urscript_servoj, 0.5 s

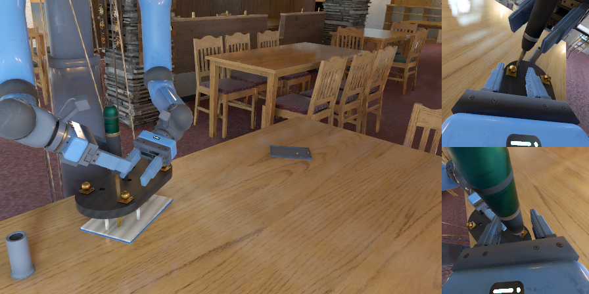R joints 11 13 92 61 -102 106, 525 -108 212, 8 85 -52, 99 -15 -8, 62. L joints -18 -3 94 59 -47 121, 502 -65 150, 46 -81 -36, -83 -54 14, 48. Torso joints 724. Base. Camera 1291 -403 573, -74 55 -38, 58 81 3
servoj([0.1911, 0.2314, 1.5971, 1.0591, -1.7839, 1.8439]) # right
rq_move(88) # right
servoj([-0.3108, -0.0541, 1.6390, 1.0225, -0.8238, 2.1198]) # left
rq_move(126) # left
set_torso([0.724])
set_base([0.000, 0.000, 0.0000])

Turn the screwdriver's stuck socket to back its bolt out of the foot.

servoj([0.2067, 0.2210, 1.5914, 1.0901, -1.7757, 1.8146]) # right
servoj([-0.3525, -0.0248, 1.6074, 1.0122, -0.7887, 2.0836]) # left
rq_move(147) # left
set_base([0.000, 0.000, -0.0002])
